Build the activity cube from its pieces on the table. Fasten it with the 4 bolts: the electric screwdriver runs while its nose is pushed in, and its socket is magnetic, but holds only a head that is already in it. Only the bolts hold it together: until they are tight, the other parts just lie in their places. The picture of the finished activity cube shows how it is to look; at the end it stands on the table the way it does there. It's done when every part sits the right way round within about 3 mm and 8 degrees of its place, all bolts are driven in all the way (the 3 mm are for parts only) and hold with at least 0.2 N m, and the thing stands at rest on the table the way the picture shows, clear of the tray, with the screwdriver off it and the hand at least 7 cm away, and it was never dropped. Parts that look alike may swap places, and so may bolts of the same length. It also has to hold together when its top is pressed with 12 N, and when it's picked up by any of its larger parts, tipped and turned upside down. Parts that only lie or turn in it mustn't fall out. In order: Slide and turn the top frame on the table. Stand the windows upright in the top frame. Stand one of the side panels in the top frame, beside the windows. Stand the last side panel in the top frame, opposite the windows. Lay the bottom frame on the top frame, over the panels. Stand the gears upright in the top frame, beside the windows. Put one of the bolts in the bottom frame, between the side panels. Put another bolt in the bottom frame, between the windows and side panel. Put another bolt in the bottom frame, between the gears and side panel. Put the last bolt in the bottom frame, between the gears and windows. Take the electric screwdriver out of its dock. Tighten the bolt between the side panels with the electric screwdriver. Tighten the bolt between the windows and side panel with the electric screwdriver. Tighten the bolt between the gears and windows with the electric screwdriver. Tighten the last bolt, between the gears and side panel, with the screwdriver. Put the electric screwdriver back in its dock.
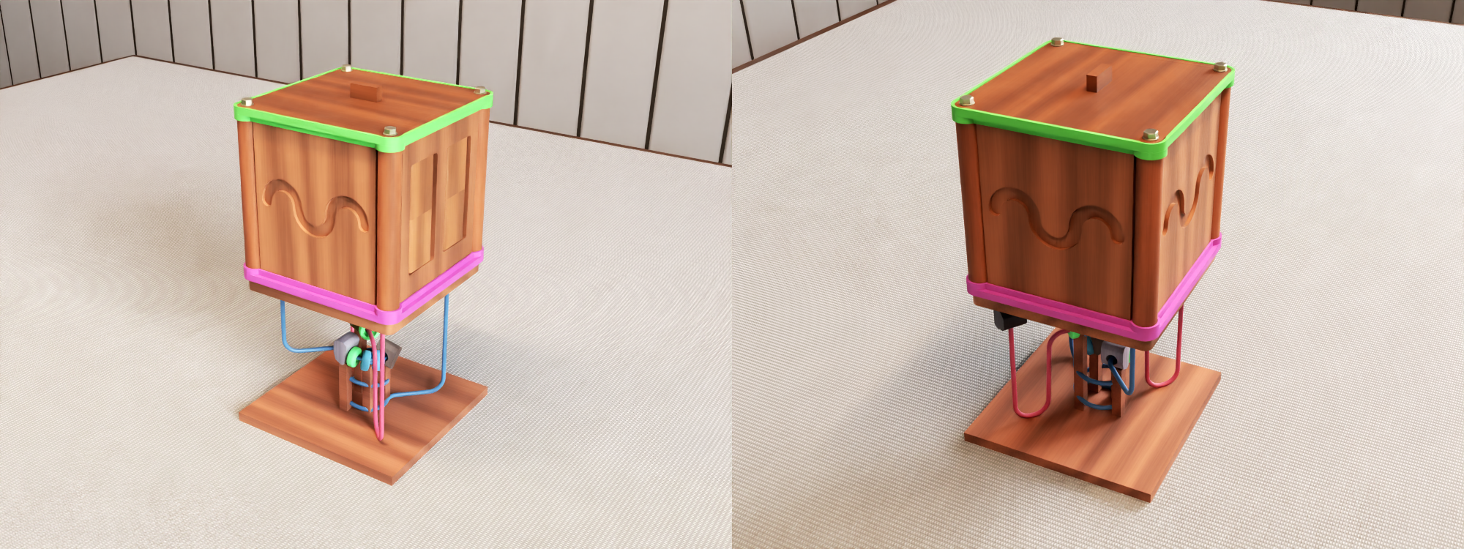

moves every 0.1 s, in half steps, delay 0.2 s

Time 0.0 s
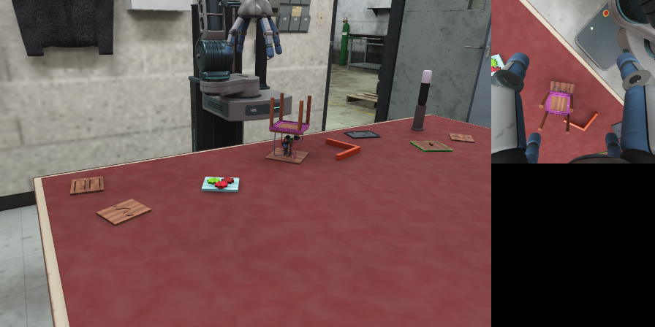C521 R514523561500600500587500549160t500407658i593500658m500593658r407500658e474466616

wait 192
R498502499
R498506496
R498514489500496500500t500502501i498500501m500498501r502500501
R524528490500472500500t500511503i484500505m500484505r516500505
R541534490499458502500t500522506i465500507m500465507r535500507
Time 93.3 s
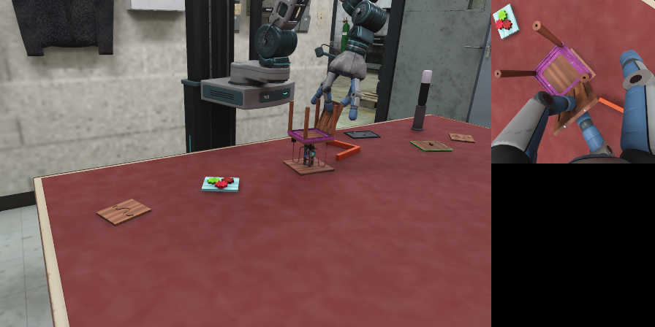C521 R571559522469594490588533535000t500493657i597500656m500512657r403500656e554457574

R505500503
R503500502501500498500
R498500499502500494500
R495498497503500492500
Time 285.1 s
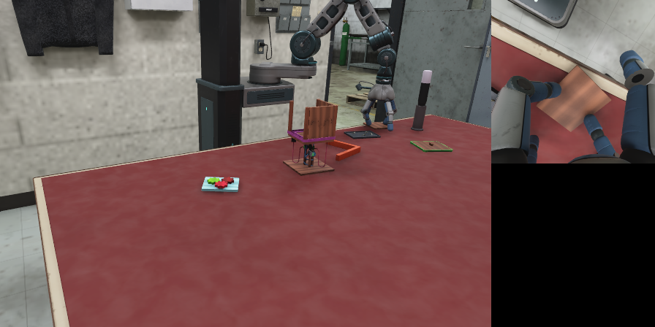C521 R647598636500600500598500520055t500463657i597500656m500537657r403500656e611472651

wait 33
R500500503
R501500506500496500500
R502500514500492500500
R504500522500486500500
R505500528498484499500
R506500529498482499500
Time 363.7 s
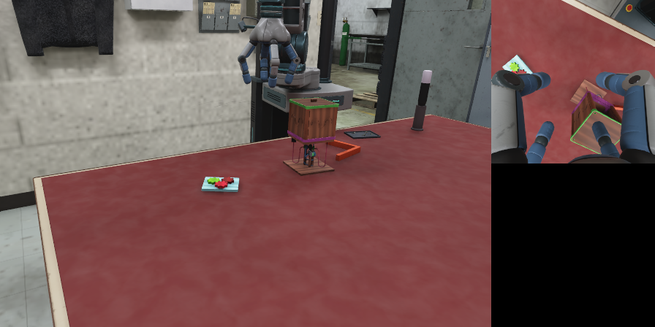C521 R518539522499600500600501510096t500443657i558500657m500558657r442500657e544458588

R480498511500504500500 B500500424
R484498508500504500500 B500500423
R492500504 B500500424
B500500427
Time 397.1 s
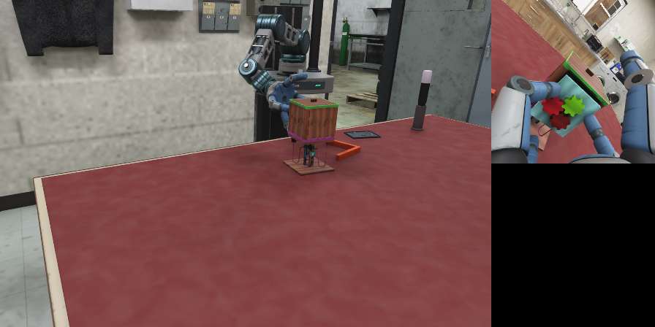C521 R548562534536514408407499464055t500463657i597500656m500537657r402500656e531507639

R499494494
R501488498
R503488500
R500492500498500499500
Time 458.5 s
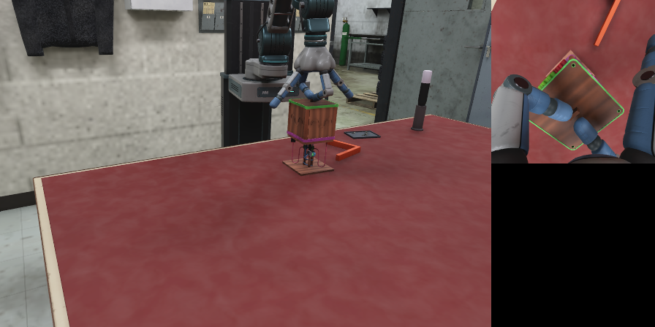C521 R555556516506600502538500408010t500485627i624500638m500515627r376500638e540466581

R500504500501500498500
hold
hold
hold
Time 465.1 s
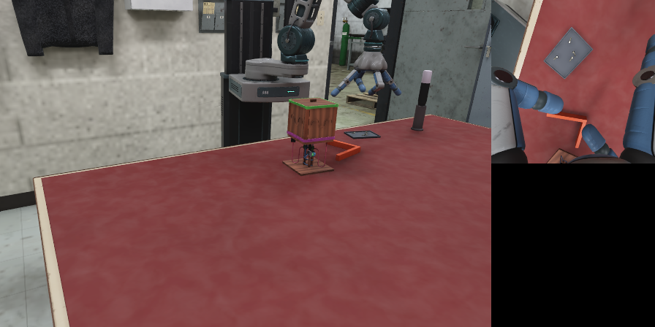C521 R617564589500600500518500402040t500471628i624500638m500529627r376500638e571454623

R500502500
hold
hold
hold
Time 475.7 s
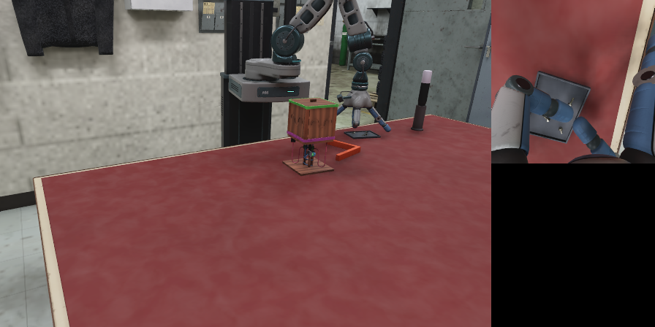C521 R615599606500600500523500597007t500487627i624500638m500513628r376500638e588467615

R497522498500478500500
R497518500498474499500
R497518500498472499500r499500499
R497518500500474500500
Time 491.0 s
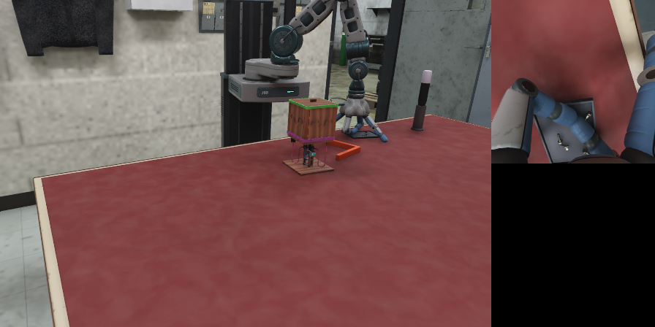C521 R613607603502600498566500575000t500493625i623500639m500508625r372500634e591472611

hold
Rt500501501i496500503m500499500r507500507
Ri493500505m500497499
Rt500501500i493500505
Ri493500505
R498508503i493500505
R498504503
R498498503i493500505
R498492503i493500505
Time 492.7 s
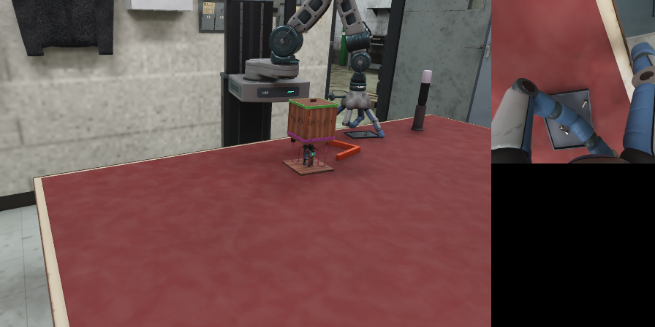C521 R612599603500600500566500575000t500493626i609500649m500507626r387500647e586467612

Ri494500503r507500504
Rt500502498m500496497r504500502
R500496500500504500500t500505495i501500500m500491492r501500500
R503490500500508500500t500507493m500489489r500500499
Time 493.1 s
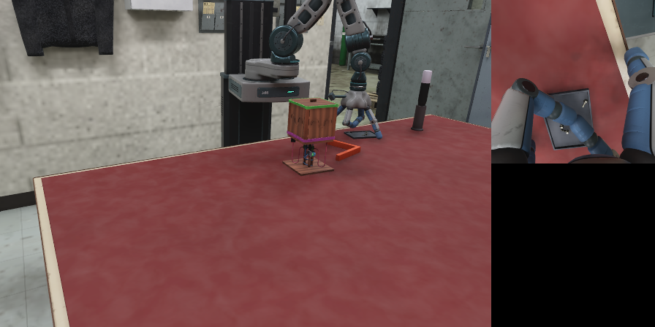C521 R612599603500600500566500575000t500493626i601500653m500507626r395500653e586467612

R506488499500516500500t500505495i507500497m500492492r496500497
R508490499500524500500t500499499i512500493m500500498r488500492
R508496499500528500500t500495502i514500490m500506502r483500488
R508500499500526500500t500494502i514500490m500506502r487500491
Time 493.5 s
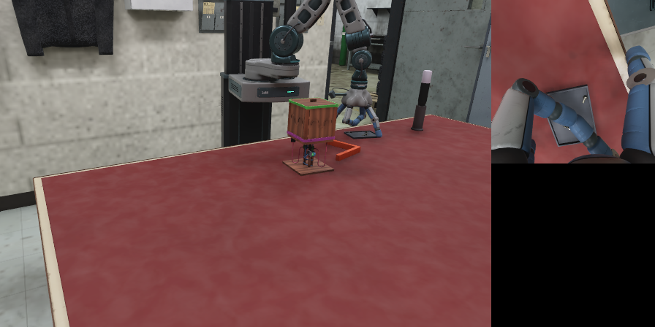C521 R613597603500600500572500569000t500493625i606500652m500506625r394500651e585466613

R507506500500520500500i511500491m500505502r492500494
R504508501500514500500i507500494r495500496
R501506498
hold
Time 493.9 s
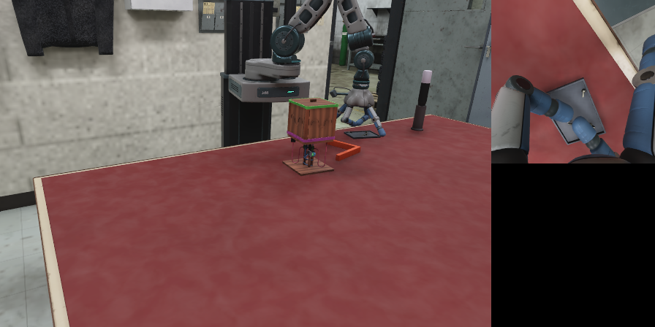C521 R615597603500600500583500556006t500487627i621500641m500512627r379500641e586466613

hold
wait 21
R499504502
R496510502
R492518501
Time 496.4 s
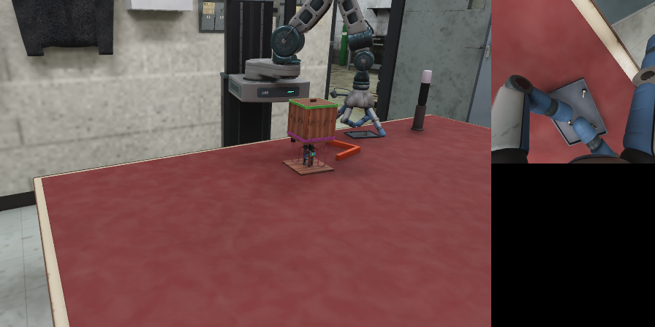C521 R615598603500600500584500554007t500487628i624500638m500513628r376500638e587467613

R487524501500498500500
R489526502500492500500
R493524503500482500500
R496520502500476500500
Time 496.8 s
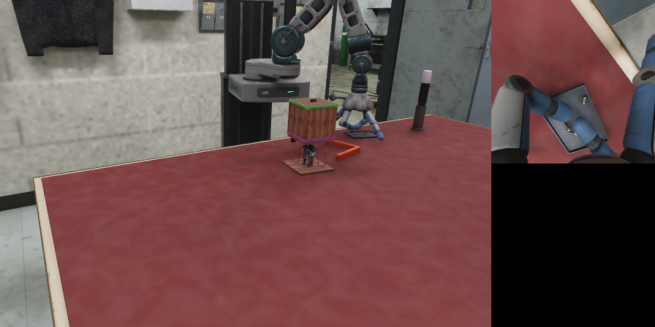C521 R613602603500600500584500555007t500487628i624500638m500513628r376500638e589469612

R499518502498472499500
R500516503500472500500
R500514503502478501500t500500501r503500503
R498514503503484502500t500499502
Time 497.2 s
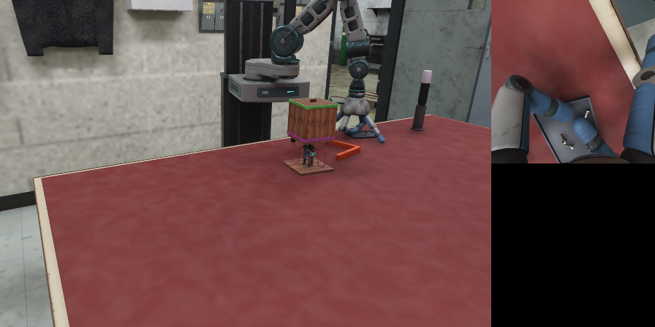C521 R612606603501600498574500567006t500487626i624500638m500513627r373500635e591472611

hold
R498512503t500498503m500502503r507500506
Rt500497504m500502504r507500507
Rt500497505
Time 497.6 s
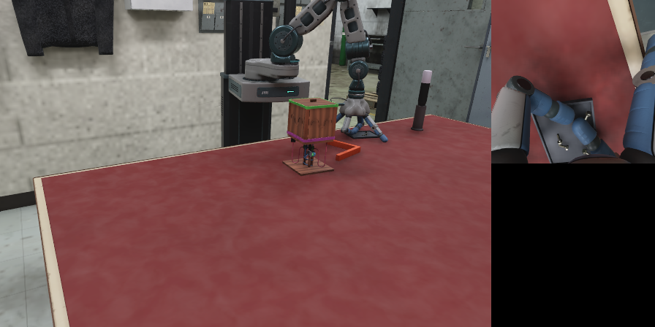C521 R613607603502600498567500574004t500489625i624500638m500512625r372500634e591472611

Rm500503505r508500507e499512494
Rt500502503m500498503r506500506
Rt500503503m500497503r504500504
Rt500503502m500497502
Rt500503502m500497502
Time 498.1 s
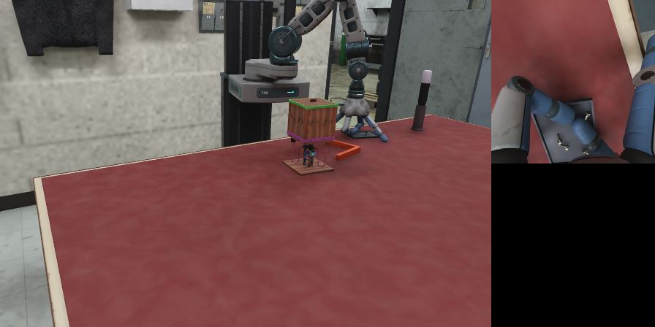C521 R613606603502600498567500574003t500489625i624500638m500511625r372500634e590473611

Rt500499502m500501502
Ri499500501r505500505
Rm500501502r506500506
hold
Ri499500501
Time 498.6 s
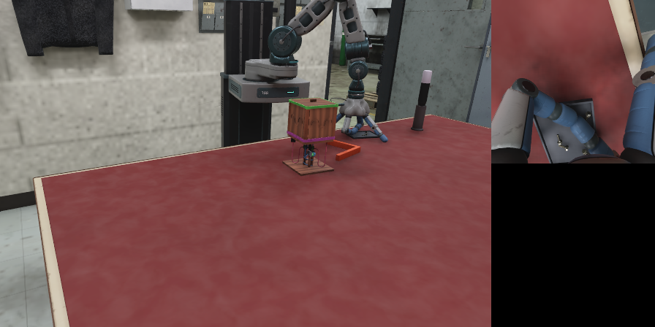C521 R613607603502600498567500575000t500493625i624500638m500508625r372500634e590473611

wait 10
Rt500500502i498500502m500499501r507500507
Rt500501501i494500505m500498500
Ri492500506
hold
R499508504
R499504504i493500505
R500498503
R499492502i493500505
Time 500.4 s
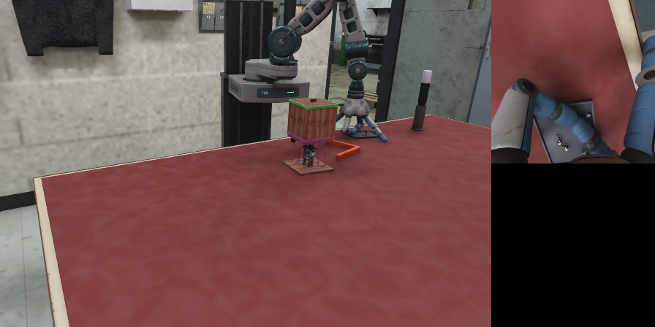C521 R612607603502600498567500574000t500493625i620500641m500508625r372500634e590473611

R500484500502498504500i493500505m500497498r507500507
R500474500i493500505r507500507
R501472498i493500505r507500506
R500474500i493500505r508500506
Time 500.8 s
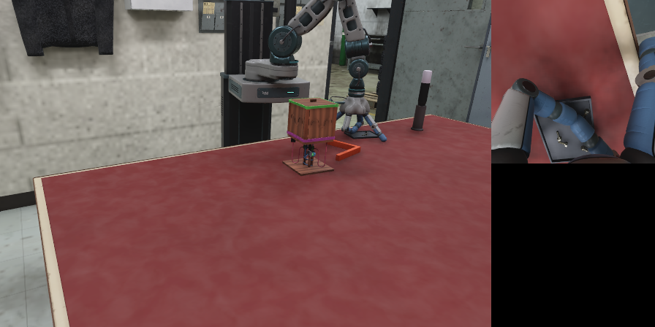C521 R612605603501600499566500575000t500493627i617500644m500508626r375500637e589471612

R500484500i493500504r507500505
R500494500t500502499i493500504r507500505
Ri493500504r507500505
Rm500497498r507500505
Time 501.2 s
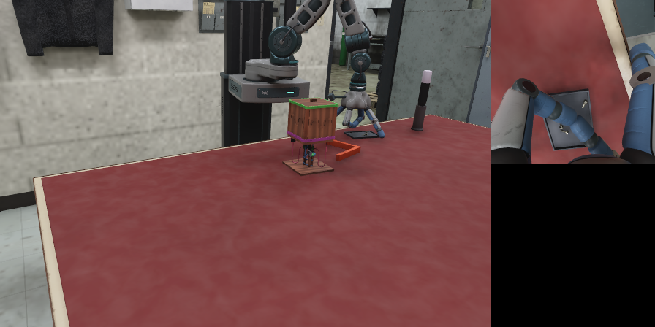C521 R612600603500600499566500575000t500493627i608500650m500508626r385500646e585468613

Ri495500503r507500504
Rt500502498i498500501m500496497r503500502
R501496498500504500500t500505495i502500499m500491492r500500499
R503490500500510500500t500507493m500488489r500500499
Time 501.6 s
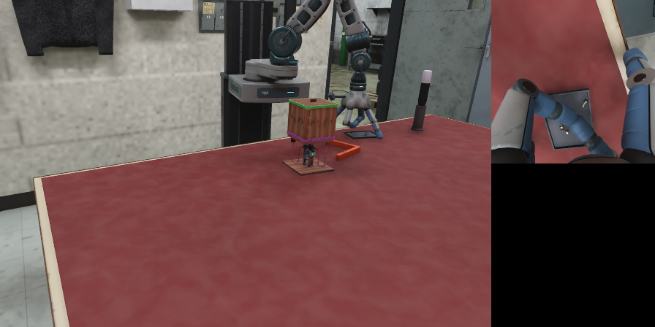C521 R612599603500600499566501575000t500493627i600500654m500508627r394500652e585468613

R506488499500516500500t500505495i508500496m500492492r496500497
R507490500500522500500t500499499i516500490m500500498r489500493
R508494499500526500500t500494501i517500488m500506501r483500488
R508500499500526500500t500494502i515500489m500506502r485500489
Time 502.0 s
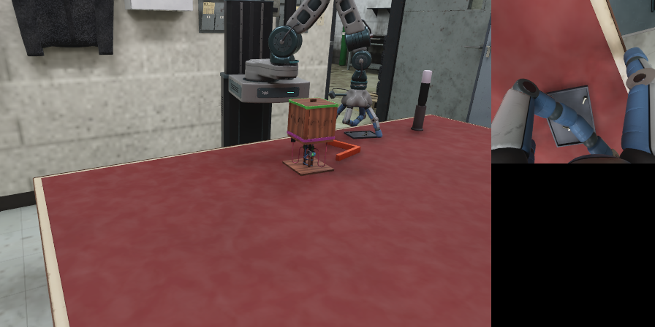C521 R613598603500600499571500570000t500493626i603500653m500507626r394500651e584467613

R508506499500522500500i510500492
R506510499500514500500
R501506498500506500500
R500502500
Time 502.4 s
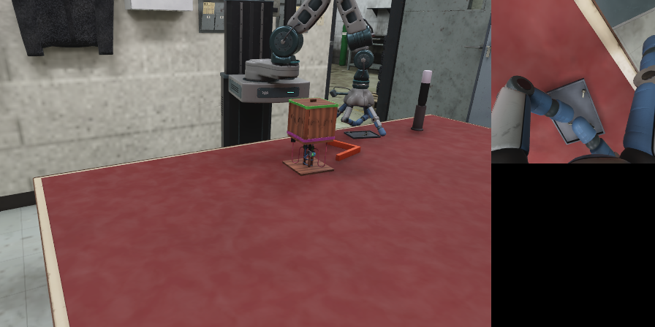C521 R615597603500600499583500556006t500488627i622500640m500512627r377500639e585467613

hold
hold
hold
hold
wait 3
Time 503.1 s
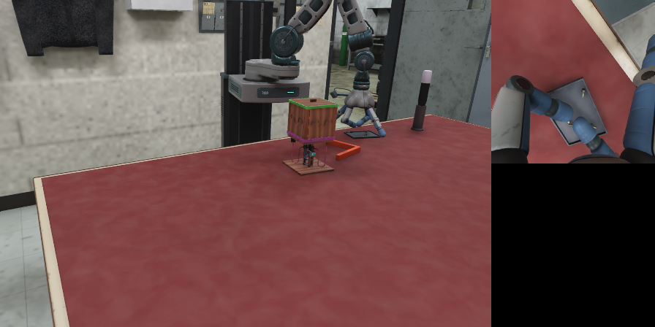C521 R615598603500600499584500554007t500487628i624500638m500513628r376500638e586468613

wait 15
R498502499
R496508499
R492514501
R489522502500498500500
R489526502500494500500
R492526501500486500500
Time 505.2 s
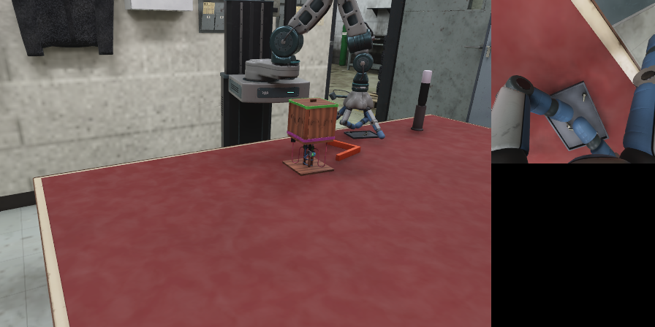C521 R614600603500600499584500554007t500487628i624500638m500513628r376500638e587468613

R493520503500478500500
R497516500500472500500r499500499
R500516503500472500500r499500499
R502516504502476501500r501500501
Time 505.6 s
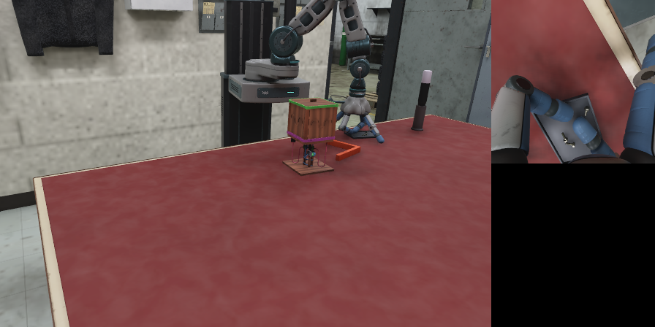C521 R612605603500600499577501564007t500487628i624500638m500513628r374500636e590472611

R500516503503482502500
Rt500498502r504500504
Rt500497503m500502503r505500505
Rt500497504r506500506
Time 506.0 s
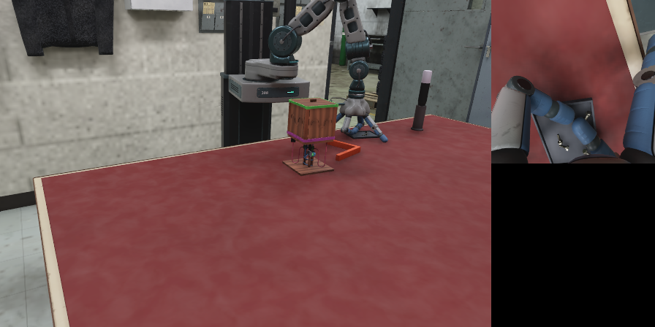C521 R613607603501600498568501574004t500489625i624500638m500512625r371500633e591473611

Rt500496504m500503504r507500507
Rt500496505m500503505r508500507
Rt500498505m500501505r508500508
Rt500502503m500497503r505500505
Rt500503502
Rt500503502m500497502r504500504
R499512504m500499502
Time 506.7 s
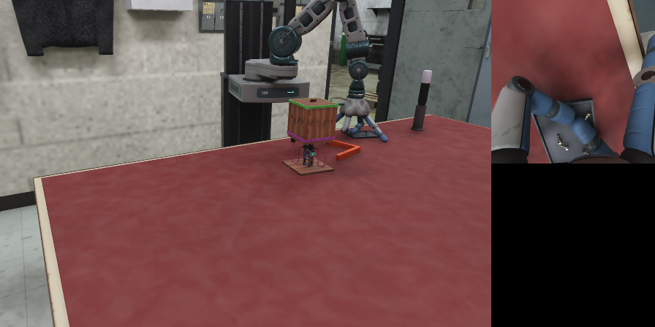C521 R613606603501600498567501574001t500490626i624500638m500510625r372500634e591473611

Rt500498502i499500501m500501502r505500505
Rt500498502
Ri498500502r506500506
hold
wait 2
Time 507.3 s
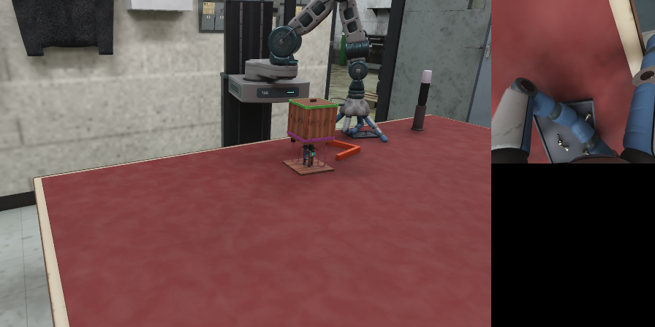C521 R613607603502600498567500574000t500492625i623500639m500508625r372500634e590473611

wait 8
Rt500500502m500500502r507500506
Rt500501501i496500503m500498500r507500507
Ri492500506r506500506
Ri493500506
R499510504i493500505r507500507
R499506504i493500505
R499502504
R500494503i493500505m500498499
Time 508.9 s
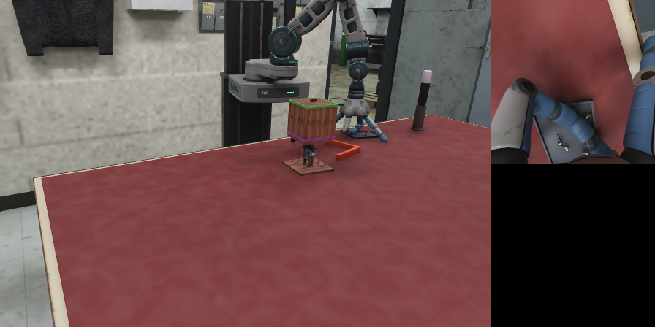C521 R612607603502600498567501574000t500493625i620500641m500507625r372500634e590473611

R500486503i493500505r507500507
R500478500i493500505m500497498r507500507
R501472498i493500505r507500507
R500474497i493500505r508500506
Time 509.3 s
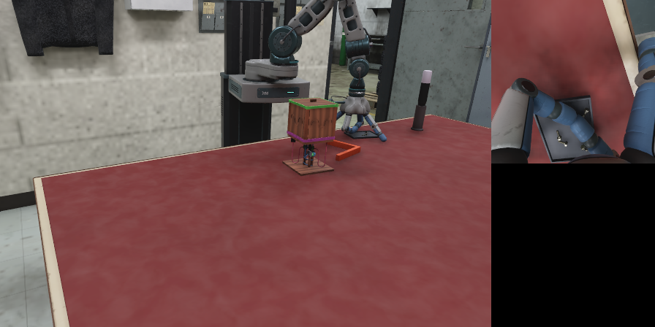C521 R612604603501600499566501575000t500492626i615500645m500508626r377500639e589471612

R498480499t500502499i493500504r508500506
R500490500i493500504r507500505
Ri493500504r507500505
Rm500497498r507500505
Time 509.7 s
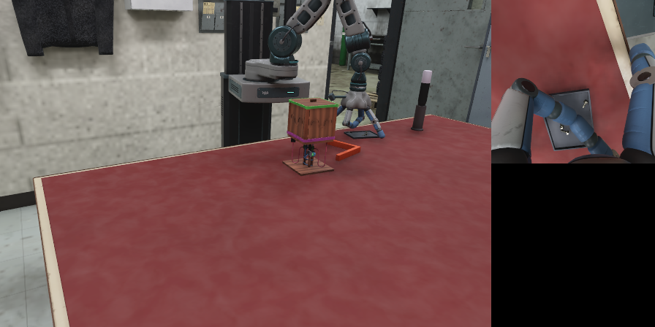C521 R612599603500600499566500575000t500492627i607500650m500507626r386500646e585468612

Ri495500503r507500505
Ri495500503r505500503
Rr501500501
Rr499500499
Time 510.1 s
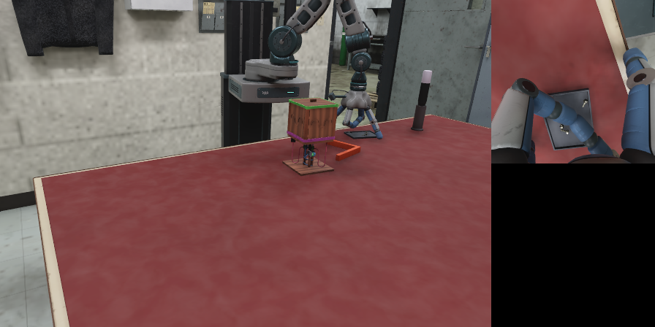C521 R613599603500600499566501575000t500492627i601500654m500507627r393500651e585468612

Rr499500499
Rr498500498
Rr498500499
Rr503500501
Rr504500502
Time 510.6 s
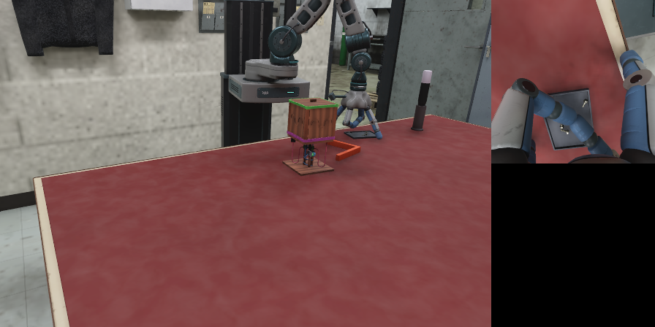C521 R613599603500600499566501575000t500492627i597500656m500507627r394500652e585468612

Rr502500501
Rr504500502
Rr504500502
hold
Rr503500501
